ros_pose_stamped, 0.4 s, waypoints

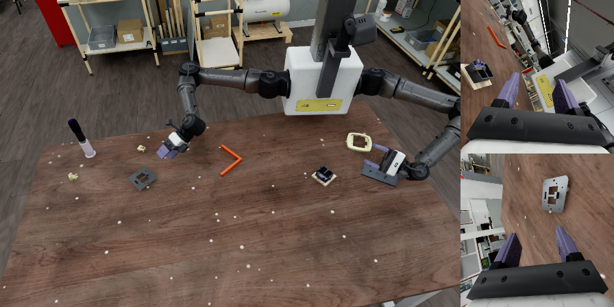R 354 -687 905, 38 -72 -59, -61 28 -74, 62. L 404 145 930, -36 -91 21, -49 37 79, 61. Base. Camera 1165 -409 1824, -66 -1 -75, 1 100 -2
right_pose: {position: {x: 0.3544, y: -0.6867, z: 0.9048}, orientation: {x: -0.389, y: 0.801, z: -0.455, w: 0.015}}
right_gripper: {position: 0.0622}
left_pose: {position: {x: 0.4038, y: 0.1453, z: 0.9296}, orientation: {x: 0.552, y: -0.303, z: 0.100, w: 0.770}}
left_gripper: {position: 0.0607}
base: {forward: 0.0000, left: 0.0000, turn_left: 0.000}

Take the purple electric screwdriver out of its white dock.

right_pose: {position: {x: 0.2907, y: -0.8265, z: 0.9205}, orientation: {x: -0.454, y: 0.690, z: -0.545, w: -0.144}}
left_pose: {position: {x: 0.4041, y: 0.1452, z: 0.9282}, orientation: {x: 0.552, y: -0.304, z: 0.100, w: 0.770}}
base: {forward: -0.0001, left: 0.0000, turn_left: 0.000}
